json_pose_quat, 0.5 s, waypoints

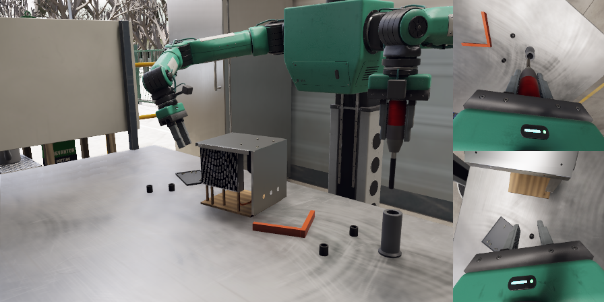R 619 -158 165, -19 33 -92, 87 50 0, 38. L 544 481 264, 0 -1 -100, -33 94 0, 34. Camera 1343 865 438, -64 -73 -24, -75 67 -3
{"right": {"position": [0.619, -0.158, 0.165], "rotation": [0.169, -0.491, -0.849, -0.100], "gripper": 0.038}, "left": {"position": [0.544, 0.481, 0.264], "rotation": [0.001, 0.168, -0.986, 0.002], "gripper": 0.034}}

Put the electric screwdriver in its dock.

{"right": {"position": [0.639, -0.207, 0.053], "rotation": [0.007, -0.500, -0.866, -0.002]}, "left": {"position": [0.545, 0.488, 0.235], "rotation": [0.001, 0.167, -0.986, 0.001], "gripper": 0.024}}
